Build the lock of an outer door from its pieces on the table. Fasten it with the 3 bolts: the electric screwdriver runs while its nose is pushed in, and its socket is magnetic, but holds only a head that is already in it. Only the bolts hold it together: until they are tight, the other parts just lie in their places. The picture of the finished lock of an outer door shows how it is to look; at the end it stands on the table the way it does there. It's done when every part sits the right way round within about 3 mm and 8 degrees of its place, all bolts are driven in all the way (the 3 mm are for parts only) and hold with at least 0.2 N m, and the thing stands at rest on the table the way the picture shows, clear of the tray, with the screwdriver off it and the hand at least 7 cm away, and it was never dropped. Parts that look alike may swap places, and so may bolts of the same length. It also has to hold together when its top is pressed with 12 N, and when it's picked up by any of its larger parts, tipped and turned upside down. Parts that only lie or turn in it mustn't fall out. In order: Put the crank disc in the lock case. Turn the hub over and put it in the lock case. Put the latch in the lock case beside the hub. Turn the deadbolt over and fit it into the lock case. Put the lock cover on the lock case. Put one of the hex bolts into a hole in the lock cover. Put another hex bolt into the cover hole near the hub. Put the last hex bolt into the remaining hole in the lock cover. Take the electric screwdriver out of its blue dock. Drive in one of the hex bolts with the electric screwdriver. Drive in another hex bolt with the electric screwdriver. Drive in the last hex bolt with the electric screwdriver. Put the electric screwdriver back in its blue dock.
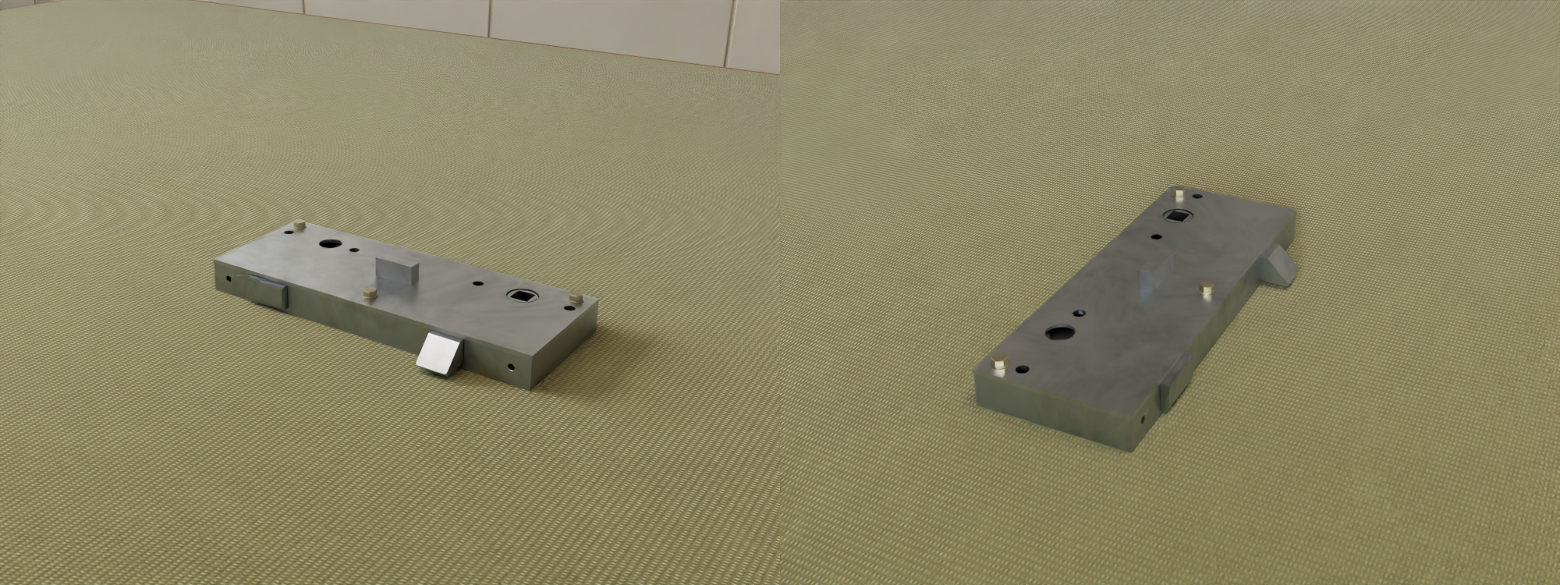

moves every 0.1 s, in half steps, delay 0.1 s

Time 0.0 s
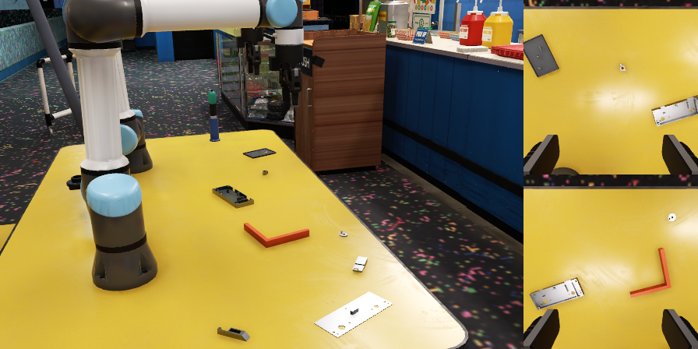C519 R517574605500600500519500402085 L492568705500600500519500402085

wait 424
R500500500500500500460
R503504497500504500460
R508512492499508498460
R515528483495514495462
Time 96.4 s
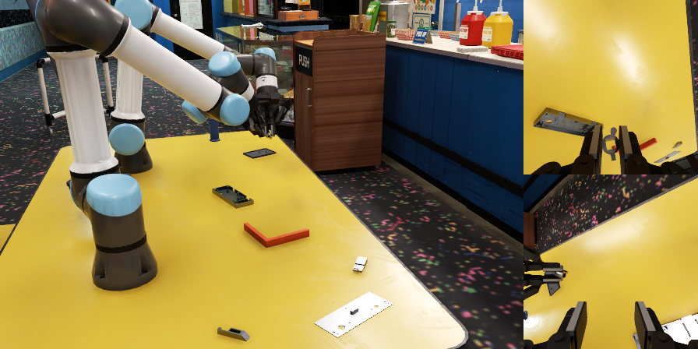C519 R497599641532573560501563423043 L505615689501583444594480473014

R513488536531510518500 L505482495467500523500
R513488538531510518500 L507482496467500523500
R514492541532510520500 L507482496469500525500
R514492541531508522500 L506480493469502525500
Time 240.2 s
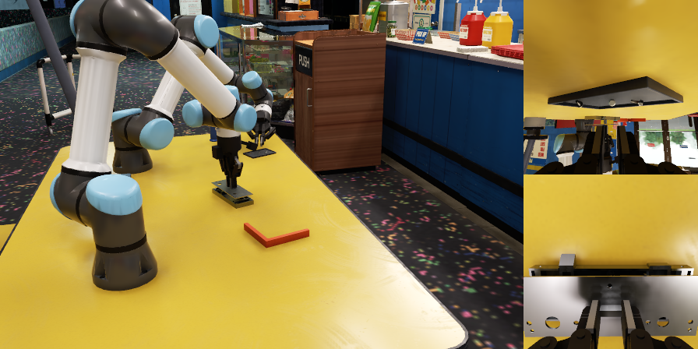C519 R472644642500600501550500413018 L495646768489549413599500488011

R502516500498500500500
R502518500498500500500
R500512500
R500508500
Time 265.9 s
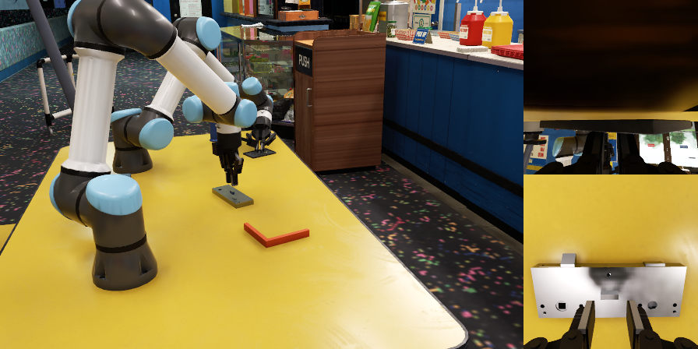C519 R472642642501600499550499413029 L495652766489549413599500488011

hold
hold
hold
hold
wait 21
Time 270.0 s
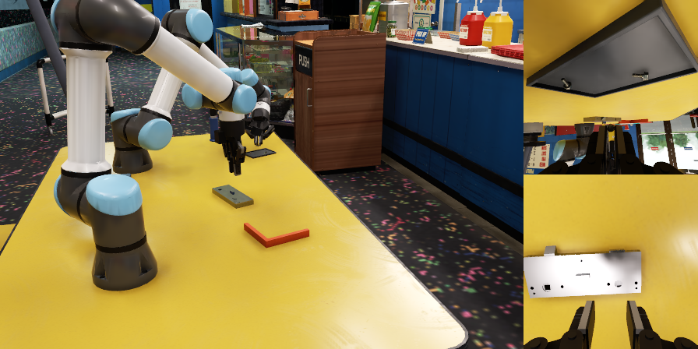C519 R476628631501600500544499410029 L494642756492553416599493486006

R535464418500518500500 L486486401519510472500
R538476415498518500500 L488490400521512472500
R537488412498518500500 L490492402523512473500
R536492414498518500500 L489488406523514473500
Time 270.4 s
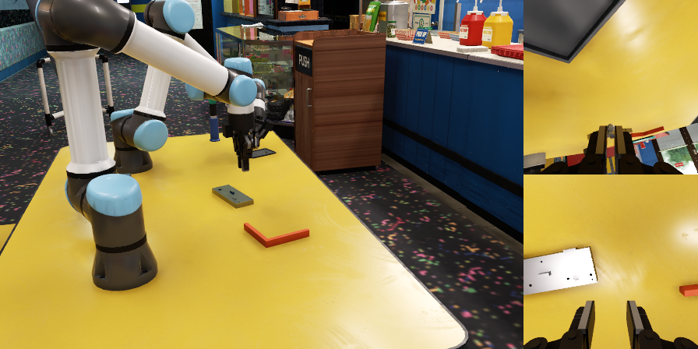C519 R484620614501600501532500405029 L491640735497566425594476475006

R529494427498516500500 L486484408521514474500
R521498450498512500500 L484484409523514475500
R512502470 L482488407522516477500
R505502487498502500500 L483490405522516477500
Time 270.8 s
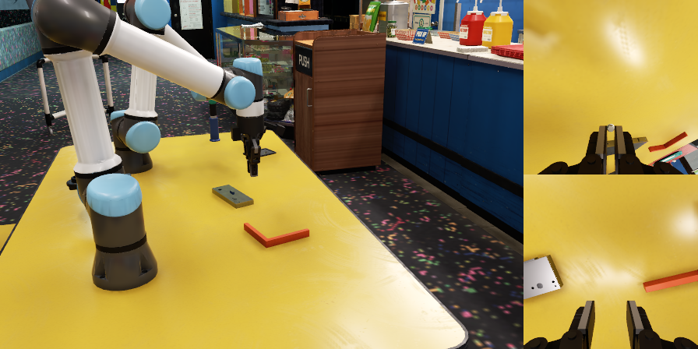C519 R490619598500600501520501402029 L488637715503578437584465460006

L484494401524516477500
R500500500 L487498404524518479500
L489502406523518481500
L488504408523518481500
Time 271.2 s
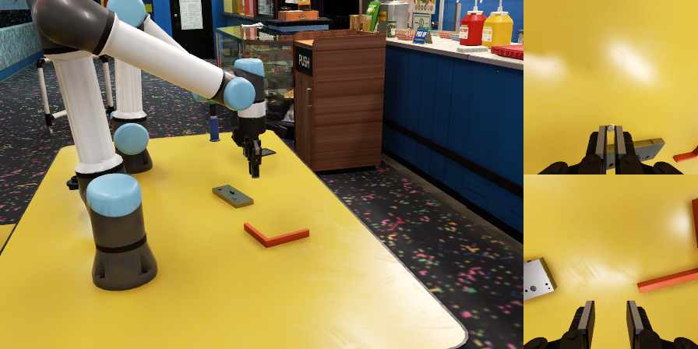C519 R491620597501600500520500402029 L485636693509587452572461442006

L487506406523520481500
L484508407525520484500
L482508407525520484500
L484506407524520486500
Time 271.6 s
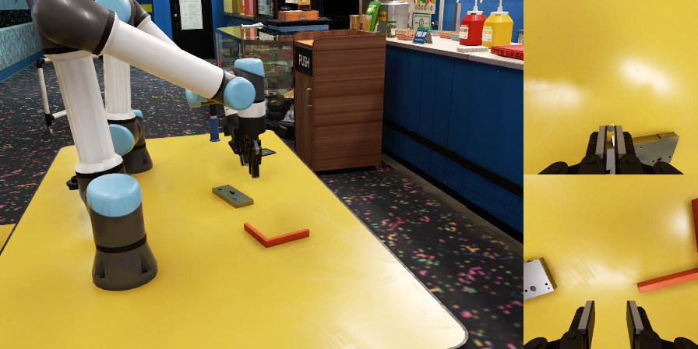C519 R491619597501600500520500402029 L482637673515593467557465426006

L487504406526520488500
L485504405526522488500
L482504407526522488500
L485504405527522490500
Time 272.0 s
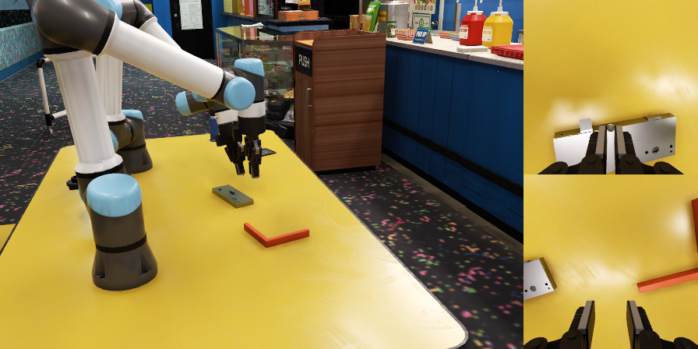C519 R491619597501600500520500402029 L478638652520596483541476412006

L487504406527522492500
L486506410527520492500
L487514420522518493500
L490528440513512497500
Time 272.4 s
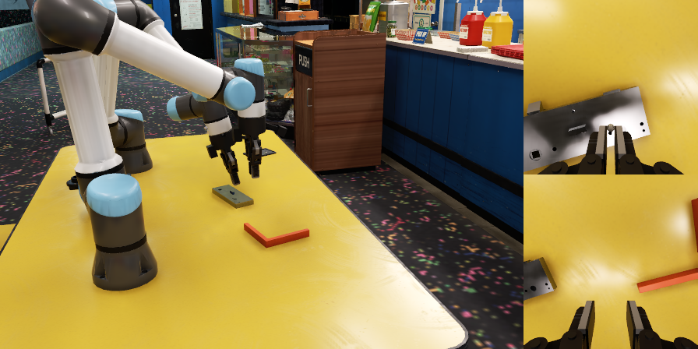C519 R491619597501600500520500402029 L475639632525597499525493403006

L495534464506506500500
L499530481
L500520492
hold
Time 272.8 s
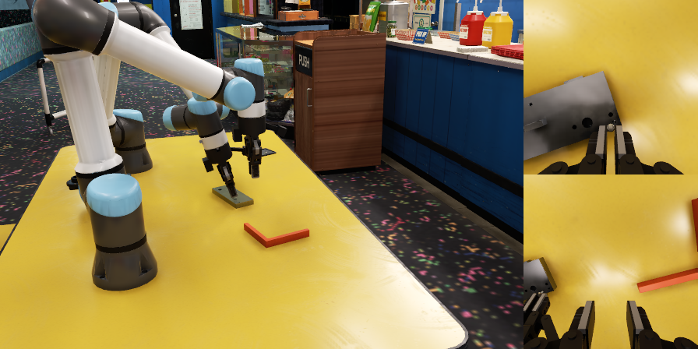C519 R491619597501600500520500402029 L474645622526596505519500402006

hold
hold
hold
hold
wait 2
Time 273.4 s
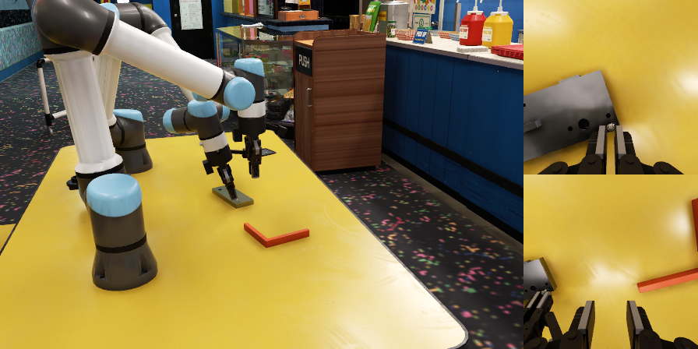C519 R491619597501600500520500402029 L474646622526596505519500402006

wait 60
L500502500
L500504500498498500500
L498506500
L499508498500498502500
L500510498500498502500
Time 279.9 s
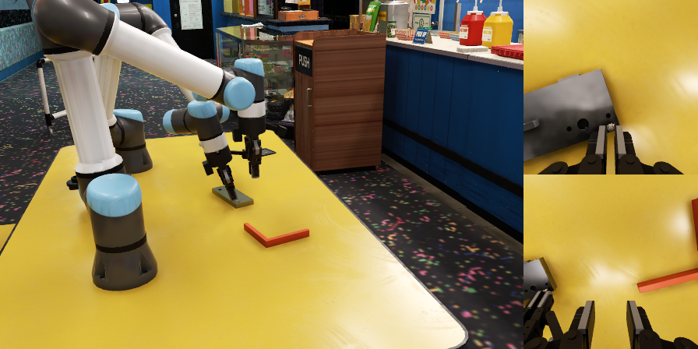C519 R491619597501600500520500402029 L474647622526596504520499402006

L500508500
L500506500
L500504500
L500504500
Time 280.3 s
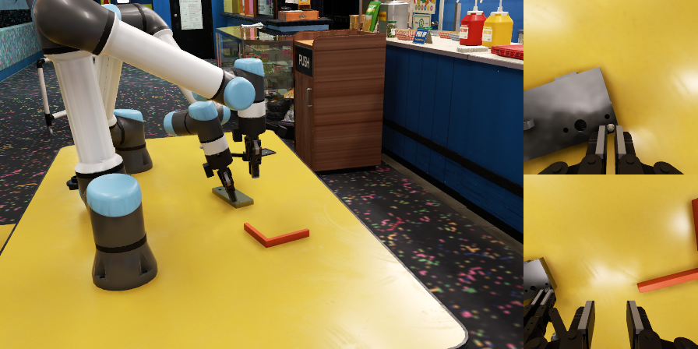C519 R491619597501600500520500402029 L474649622525597504521499402006

hold
hold
L500500500
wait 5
L500502500
hold
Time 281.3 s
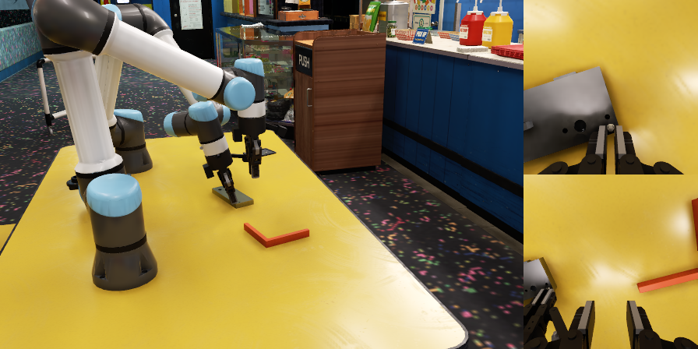C519 R491619597501600500520500402029 L474649622526597504521499402006

L500502500
hold
hold
hold
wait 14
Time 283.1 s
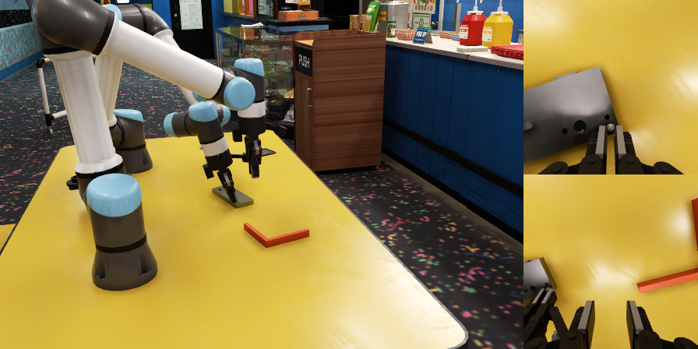C519 R491619597501600500520500402029 L474650622526597504521499402006

hold
hold
hold
hold
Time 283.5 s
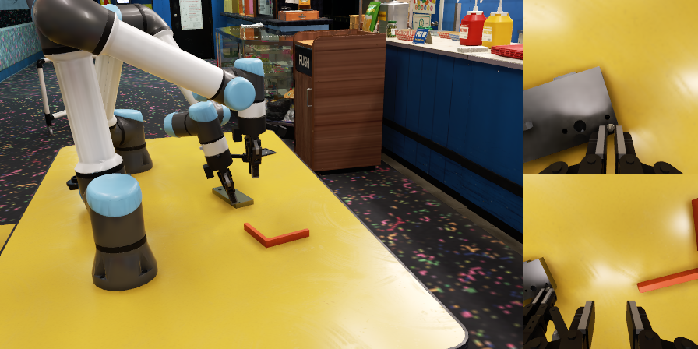C519 R491619597501600500520500402029 L474650622526597504521499402006

hold
hold
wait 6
L500502500500500500505
hold
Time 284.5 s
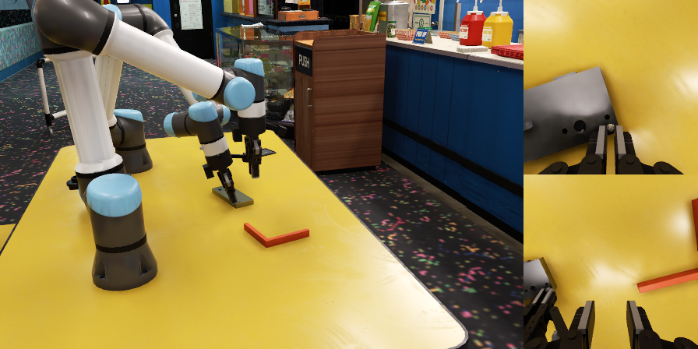C519 R491619597501600500520500402029 L474650622526597504521499402006

hold
L500502502
L500500502
L500494502
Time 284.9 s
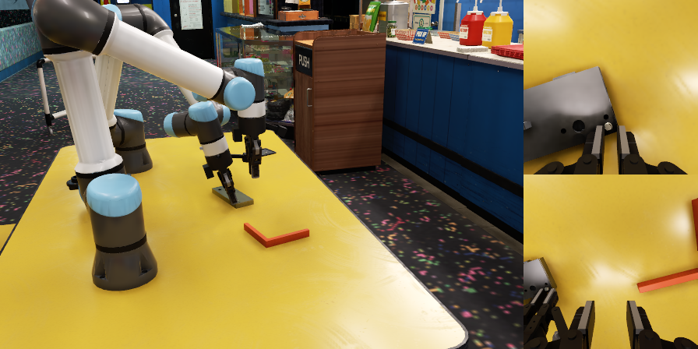C519 R491619597501600500520500402029 L474650622526597504521499402011

L501486502
L505468505
L506456516500500502500
L508460541498500508500
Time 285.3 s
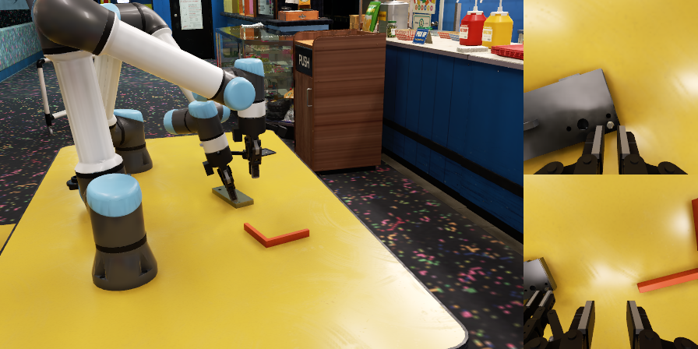C519 R491619597501600500520500402029 L474646622526597504521499402011

L511472569498500516500
L518482583497500522500
L524486586496500524500
L526488593496500526500
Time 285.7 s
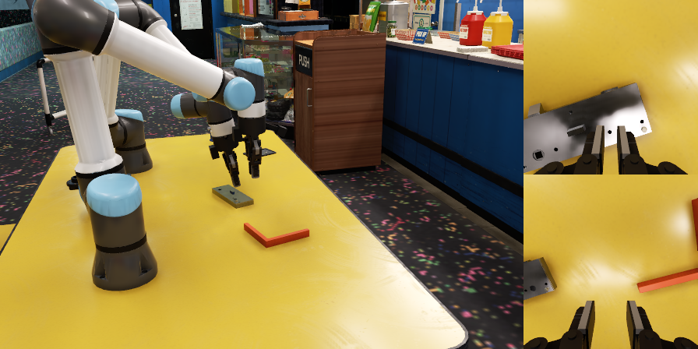C519 R491619596501600500520500402029 L477639635516599502521499402011

L524486595495502528500
L523486599497502528500
L520490600498500526500
L522492600498500526500
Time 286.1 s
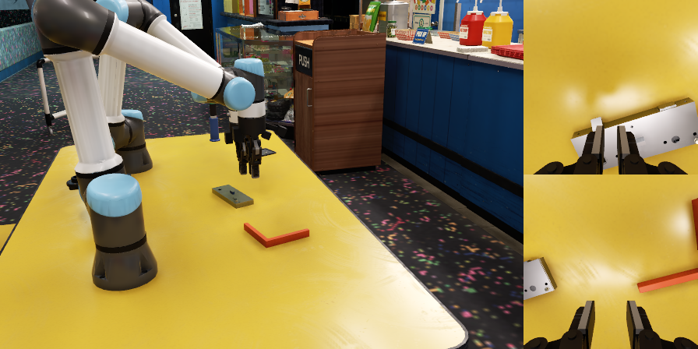C519 R491619597501600500520500402029 L482636656497600498520499402011

L523492599497500526500
L521488598498500526500
L519486598496500526500
L522490600495502528500
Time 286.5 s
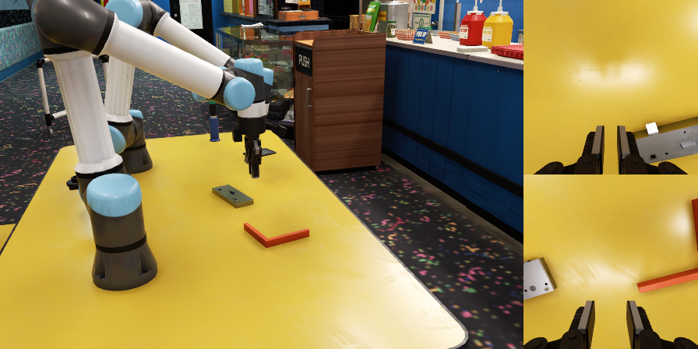C519 R491619597501600500520500402029 L486634678478598495520500402011

L524496601497502526500
L522502602498500526500
L520506602497500526500
L522508602497502528500
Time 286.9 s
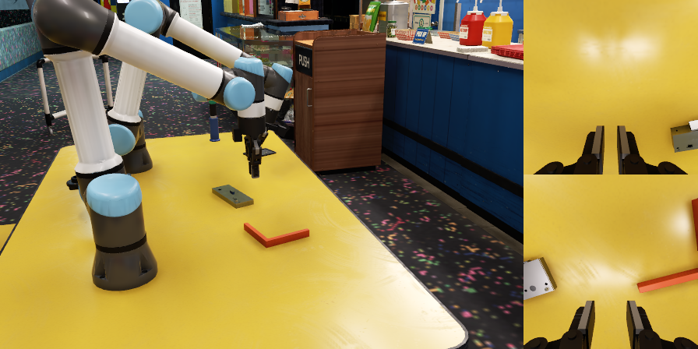C519 R491619597501600500520500402029 L490633700461592492520500402011

L526508600497502528500
L526506601497502528500
L523504603496502526500
L523508605496502526500
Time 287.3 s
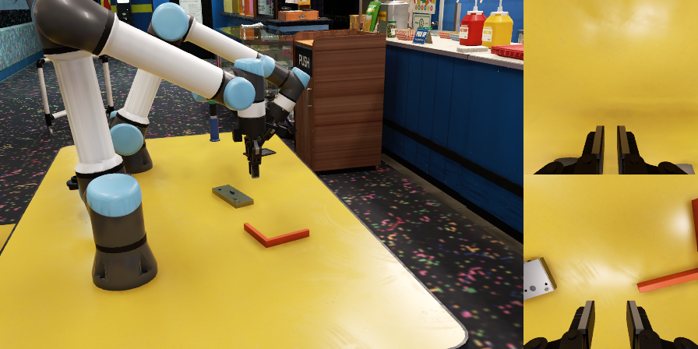C519 R491619597501600500520500402029 L495634722443582489519500402011

L525514605497500528500
L525514605497500528500
L523512605496502526500
L520518592496502524500
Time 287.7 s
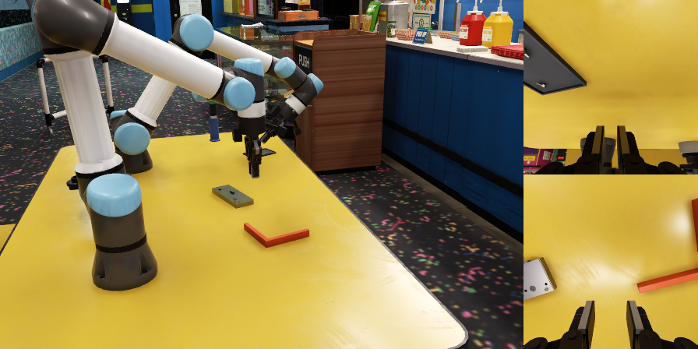C519 R491619597501600500520500402029 L500636744429569486519500402011

L520526577497502520500
L515536553499502514500
L510540533
L506536518
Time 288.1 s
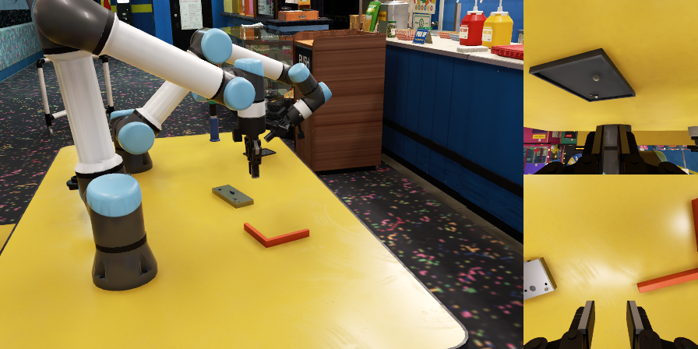C519 R491619597501600500520500402029 L504640761420559485518500402011

L503522511
L501512504
hold
L500500500
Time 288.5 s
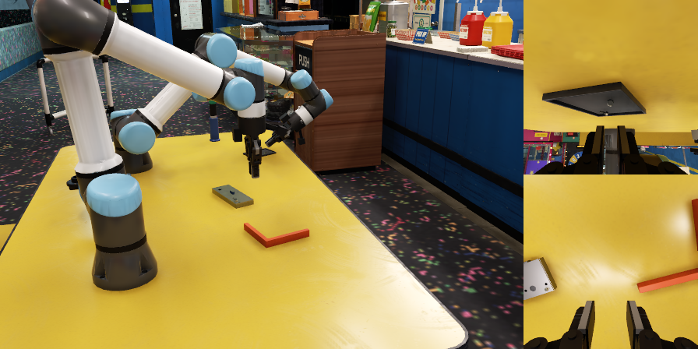C519 R491619597501600500520500402029 L505646764420558485518500402011

hold
hold
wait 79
L498504500
L496508499
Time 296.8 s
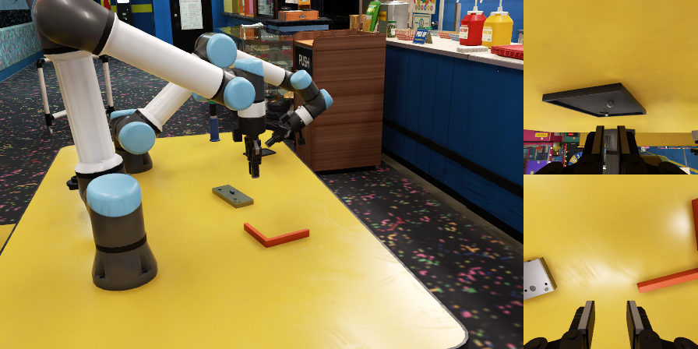C519 R491619597501600500520500402029 L505646764420558486518500402011

L494512499500502500500
L492516500
L492518500500502500500
L494516500
